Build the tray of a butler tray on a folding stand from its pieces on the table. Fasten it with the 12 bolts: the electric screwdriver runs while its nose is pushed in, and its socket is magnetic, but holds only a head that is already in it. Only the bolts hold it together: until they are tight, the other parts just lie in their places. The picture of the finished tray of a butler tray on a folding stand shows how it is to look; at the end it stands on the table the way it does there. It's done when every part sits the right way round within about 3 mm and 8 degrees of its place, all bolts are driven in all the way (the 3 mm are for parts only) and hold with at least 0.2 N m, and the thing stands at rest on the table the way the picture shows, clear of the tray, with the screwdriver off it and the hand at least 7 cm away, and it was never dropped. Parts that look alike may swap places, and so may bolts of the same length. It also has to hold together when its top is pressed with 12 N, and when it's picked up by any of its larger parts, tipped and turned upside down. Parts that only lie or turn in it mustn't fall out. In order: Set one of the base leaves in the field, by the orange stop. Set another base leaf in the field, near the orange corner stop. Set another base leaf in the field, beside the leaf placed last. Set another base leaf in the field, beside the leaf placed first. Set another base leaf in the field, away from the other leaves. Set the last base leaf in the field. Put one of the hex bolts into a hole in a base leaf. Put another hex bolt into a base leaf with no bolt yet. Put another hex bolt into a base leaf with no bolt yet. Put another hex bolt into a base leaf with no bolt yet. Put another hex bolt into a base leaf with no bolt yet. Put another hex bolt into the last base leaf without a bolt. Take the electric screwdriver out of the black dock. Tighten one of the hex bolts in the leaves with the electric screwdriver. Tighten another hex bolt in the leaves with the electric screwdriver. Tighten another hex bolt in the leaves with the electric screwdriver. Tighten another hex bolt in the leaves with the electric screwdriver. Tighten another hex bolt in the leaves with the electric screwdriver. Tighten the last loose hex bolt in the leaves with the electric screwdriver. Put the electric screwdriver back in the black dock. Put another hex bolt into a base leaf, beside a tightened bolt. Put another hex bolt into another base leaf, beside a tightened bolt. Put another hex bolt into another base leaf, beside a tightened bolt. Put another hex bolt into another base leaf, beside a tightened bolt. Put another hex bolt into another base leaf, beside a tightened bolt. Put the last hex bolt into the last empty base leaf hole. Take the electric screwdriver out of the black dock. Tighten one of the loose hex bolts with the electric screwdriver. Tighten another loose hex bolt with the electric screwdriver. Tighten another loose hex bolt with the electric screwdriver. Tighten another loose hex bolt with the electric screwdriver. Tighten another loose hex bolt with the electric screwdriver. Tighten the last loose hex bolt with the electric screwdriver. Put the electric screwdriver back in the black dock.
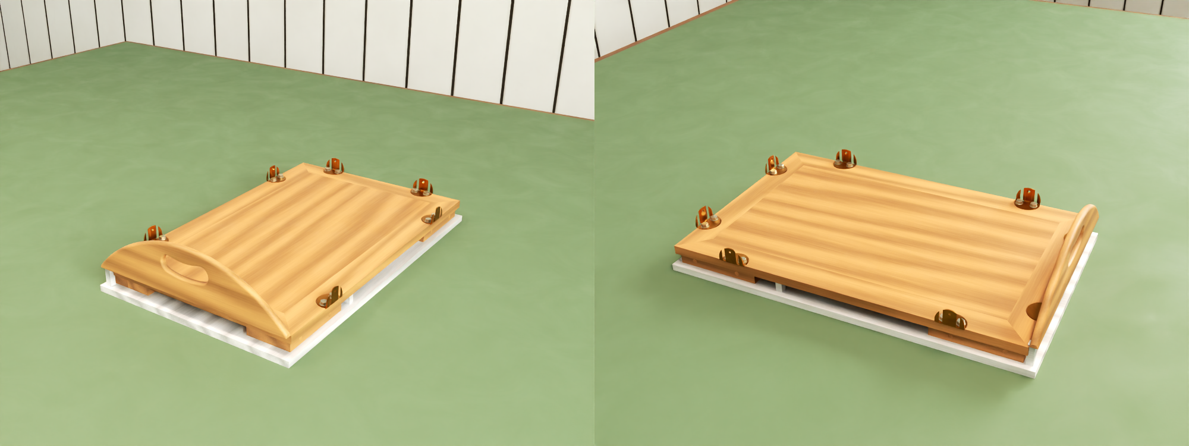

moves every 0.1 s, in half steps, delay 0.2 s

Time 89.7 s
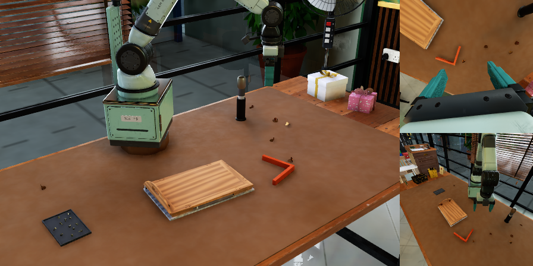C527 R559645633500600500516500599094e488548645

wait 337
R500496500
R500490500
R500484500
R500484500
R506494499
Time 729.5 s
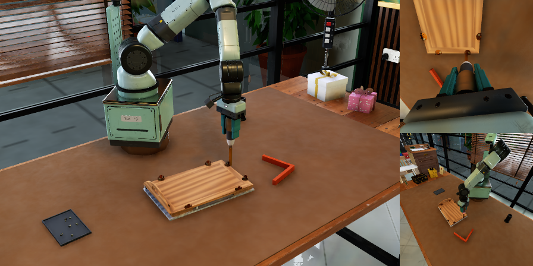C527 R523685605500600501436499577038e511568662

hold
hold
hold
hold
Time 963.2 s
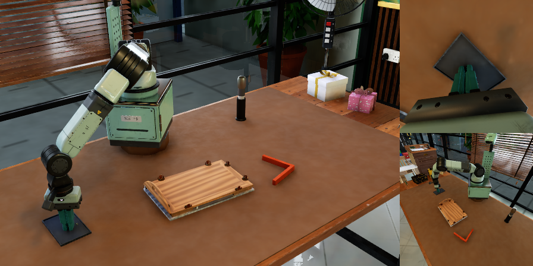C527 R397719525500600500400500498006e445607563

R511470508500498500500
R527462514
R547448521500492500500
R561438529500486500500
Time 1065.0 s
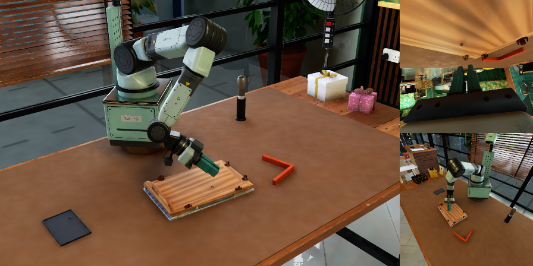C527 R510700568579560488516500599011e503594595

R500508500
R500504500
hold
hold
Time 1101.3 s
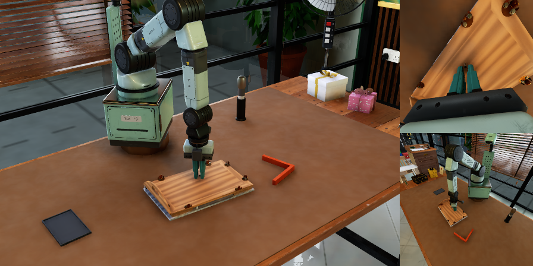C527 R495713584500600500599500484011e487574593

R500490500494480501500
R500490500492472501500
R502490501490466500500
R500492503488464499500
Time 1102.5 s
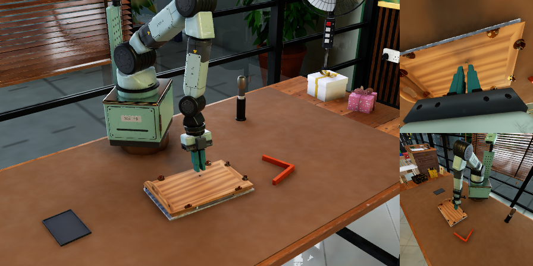C527 R496707585509598483589499546011e496569607

R500498503491462491500
R499496502493464493500
R499496502493464493500
R500496503491464491500
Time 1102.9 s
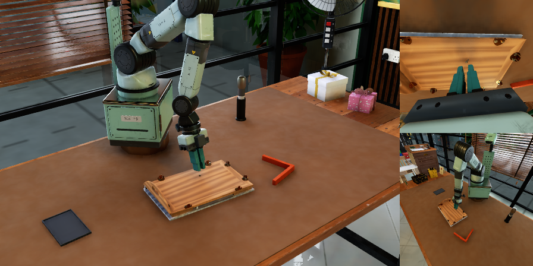C527 R496707586520596480572499569011e498570608

R500496503493462490500
R500496503494462491500
R500496503495462489500
R500496503495462489500
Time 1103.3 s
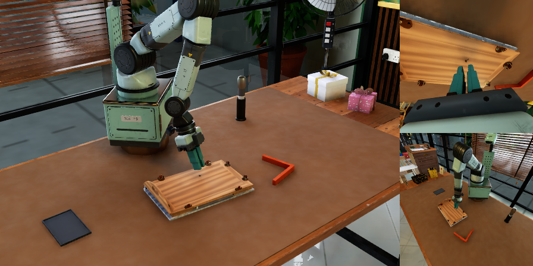C527 R496706586532593483548500588011e497572605

R499496502495464489500
R502496501497464488500
R502496501498464489500
R499496502498462489500e483510476
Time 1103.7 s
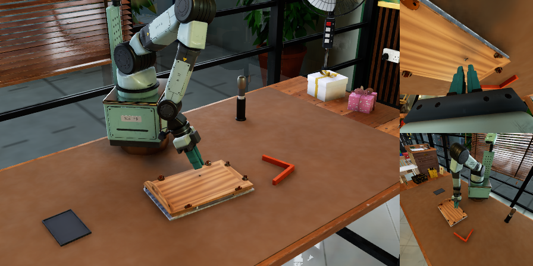C527 R496705587542590489526500597011e495574601

R499496502500462490500
R500496503501462488500
R500496503501464488500
R499498504501464488500
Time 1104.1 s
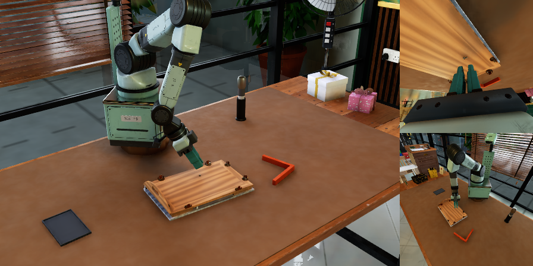C527 R496704587550586501499500600011e492576596

R500498503504462488500
R500496500504462488500
R500496500504462488500
R502496501505462489500
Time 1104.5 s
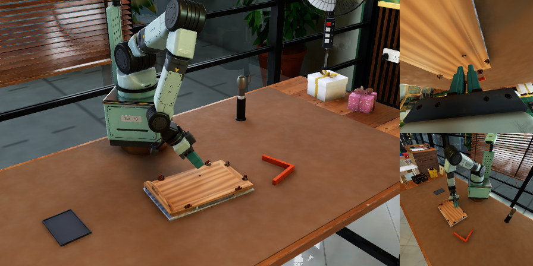C527 R496704588555582516472499596011e488578591

R503498502506464492500e504518491
R500496503506464492500
R500494503507462490500
R500496503507464490500
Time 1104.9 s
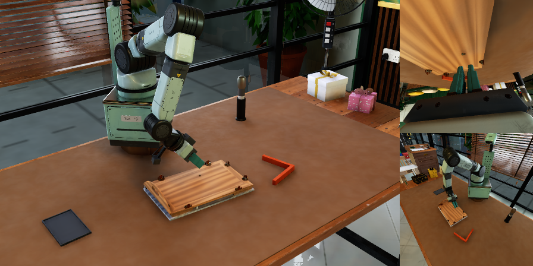C527 R496703588554577534447499585011e487581588

R500498503507464490500
R500496503509464491500
R500494503510462493500
R502494504509462494500
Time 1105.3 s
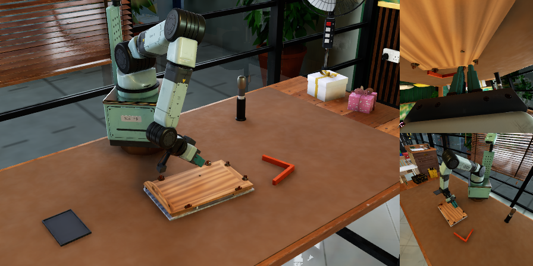C527 R496702589548571552426500568011e487585586

R501496506509462494500
R501496506509462494500
R500494503511464495500
R502494504511466495500
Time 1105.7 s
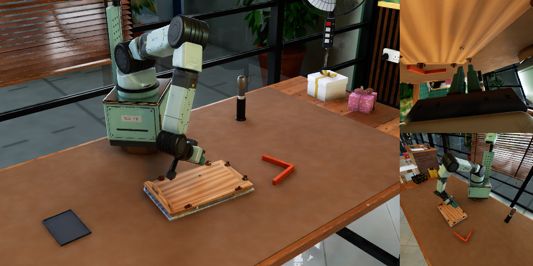C527 R496701589534565568411499545011e490590585

R501494506510468497500
R501498506508474499500
R500502503506482499500
R500508503503490500500
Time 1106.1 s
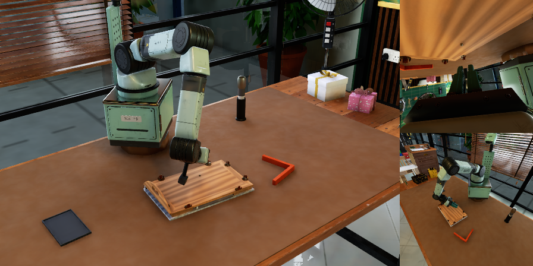C527 R497699590516559579402500520011e494595586

R500510500
R500506500
hold
hold
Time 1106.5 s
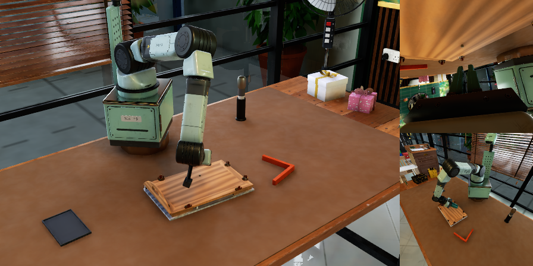C527 R497701591513557581401499516011e495597585

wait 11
R500502500
R500504497
R500508497
R500510497
R498512496
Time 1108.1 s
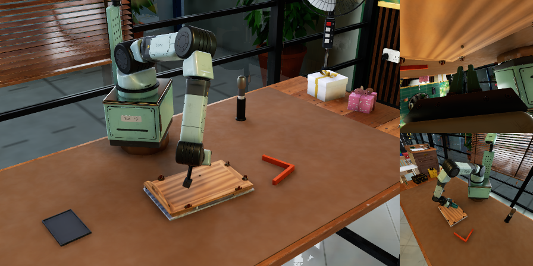C527 R497701591513558581401500516011e495598585

R498512496
R500512497
R500512497
R500510497
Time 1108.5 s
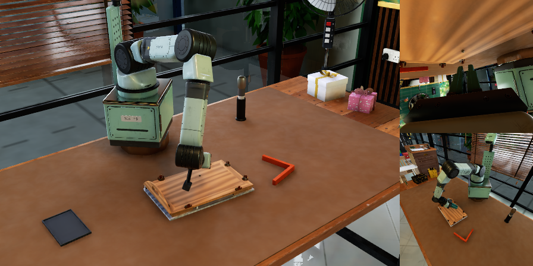C527 R496704590513557581401499516011e495600584

R500510497
R501510496
R499512494
R500512497
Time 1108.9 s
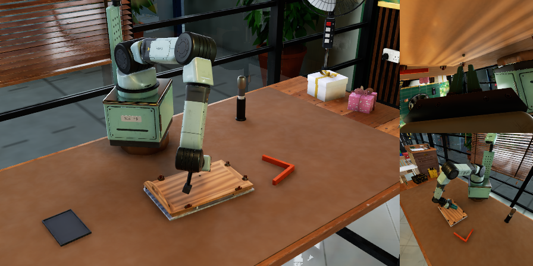C527 R496706589513558581401500516011e495602583

R498512499
R498512499
R498510499
R500508500
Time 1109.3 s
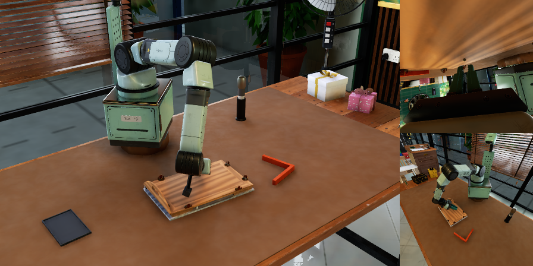C527 R496708589513558581401499516011e495604583

R500508500
R500506500
R500504500
R501502498
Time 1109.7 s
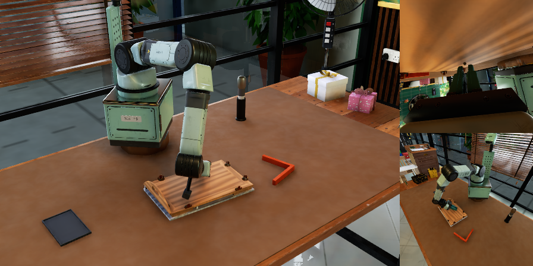C527 R496710588513558581401499516011e495606582

R501502498
hold
R500502500
hold
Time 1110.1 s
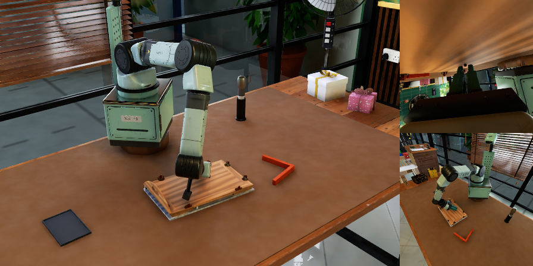C527 R496711588513558581401500516011e495607582

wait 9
R499502502
hold
hold
hold
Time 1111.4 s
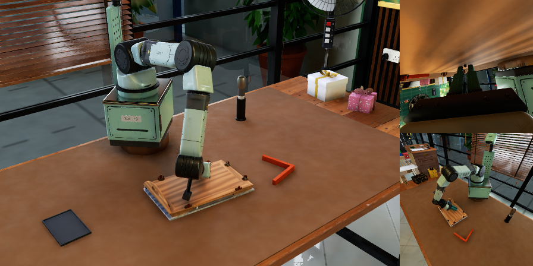C527 R496711588513558581401499516011e495607582

hold
hold
hold
hold
hold
R500500503
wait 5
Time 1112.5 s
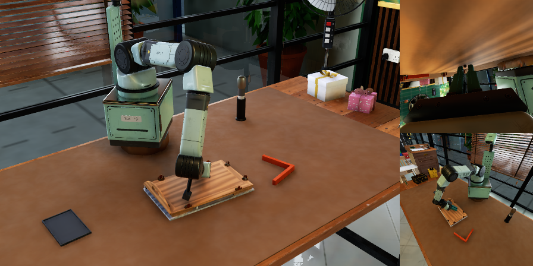C527 R496711589513558581401500516011e495607582

hold
hold
R500502500
R498502499
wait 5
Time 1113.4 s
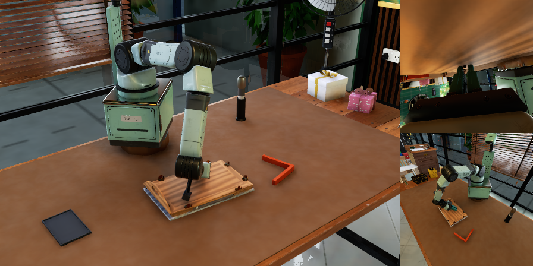C527 R496712589513558581401499516011e495607582

hold
hold
R501500498
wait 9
R500500500500500500495
hold
hold
R500500500500500500497
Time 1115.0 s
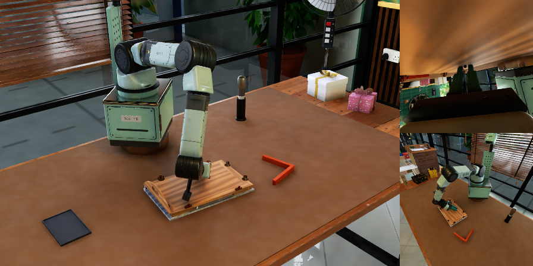C527 R496712588513558581401500516007e495607582

hold
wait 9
R500498500
R502496501
R502490501
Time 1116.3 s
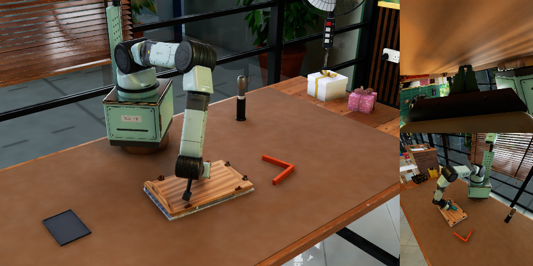C527 R496712588513558581401500516006e495607582

R500484500
R498480499497502500500
R494480498492508501500
R490484497488514503500
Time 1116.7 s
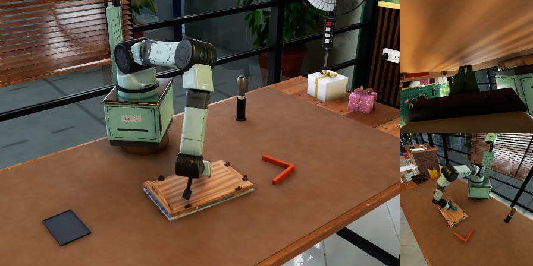C527 R496709588513558581401499516006e495604583

R483492496482520504500
R483496496478524507500
R483498496475526507500
R486500495474528509500
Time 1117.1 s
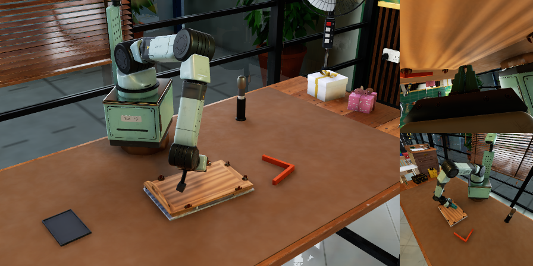C527 R494707588519565574403499525006e494598584

R486500495475530511500
R487502498476528513500
R487502498478530514500
R488502496480530515500
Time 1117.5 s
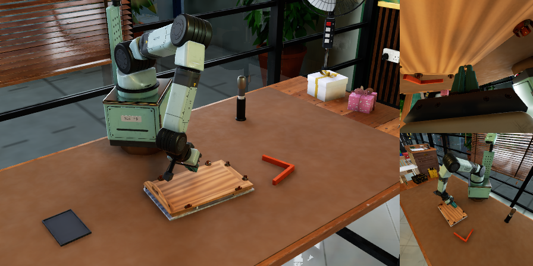C527 R491706587528578556410500544006e492588587

R488502496480530515500
R488500496481530516500
R488500496484532516500
R488500496484532516500
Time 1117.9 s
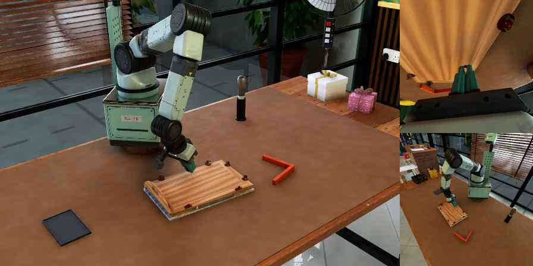C527 R488707586529588537422499563006e492581592

R490500497486532517500
R490500497487532518500
R490500497487532518500
R490500497490532517500
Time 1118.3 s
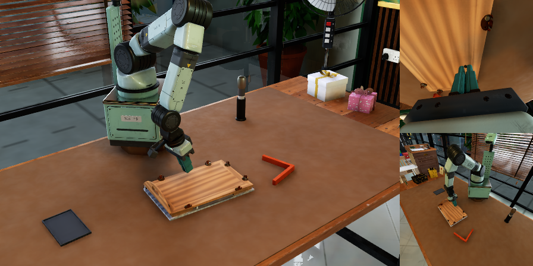C527 R486707586524595518442499581006e494575598

R490500497492534519500
R490500497492534519500
R488498496493534517500
R488498496494534515500
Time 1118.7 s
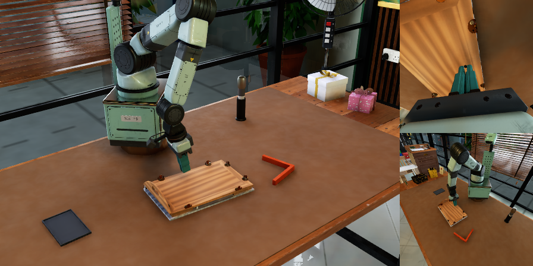C527 R484707585516598508460499592006e496574603

R490500497497536515500e512498518
R490502497500536514500
R488502496500538514500
R488500496499538512500
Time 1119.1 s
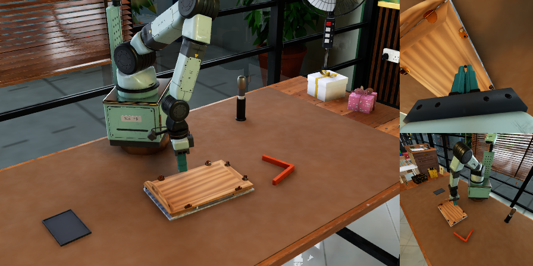C527 R481707585505600501484500599006e499572607

R490500497500538510500
R488500496501538508500
R485500497501538506500
R487500498502538504500
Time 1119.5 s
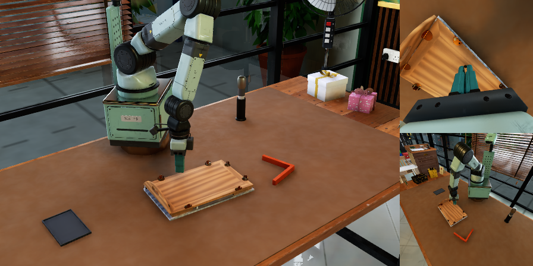C527 R479707584497600501512500599006e499572608

R487502498502540504500
R488502496501540506500
R486500495503540507500
R485500497504538505500
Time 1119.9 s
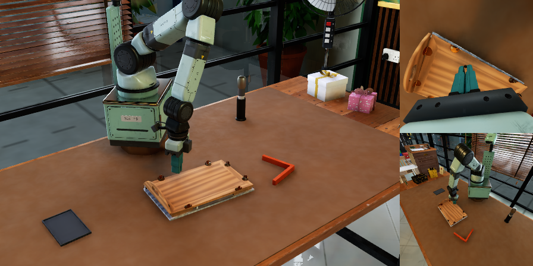C527 R476707583493600503539499592006e501574608

R485500497504538505500
R485500497504538505500
R482500494504540505500
R479500495505538503500
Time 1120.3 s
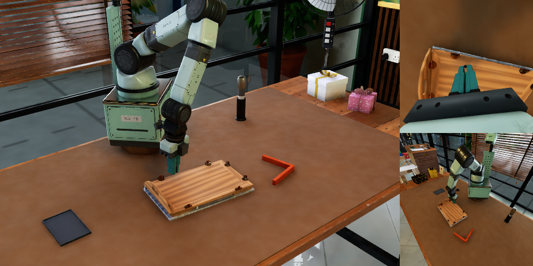C527 R473707583491599508563500577006e504578609

R477500494505534503500
R477502494503526502500
R482510497503518502500
R489516502502512501500
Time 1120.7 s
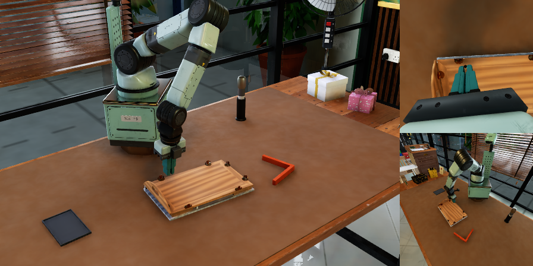C527 R468707581491599514583500555006e505582606

R493516503
R496514502500502500500
hold
hold
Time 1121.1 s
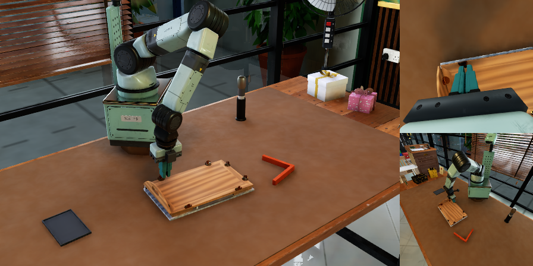C527 R466710581491598516587500549006e505584603

hold
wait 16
R500502500
R499504502
R496508502
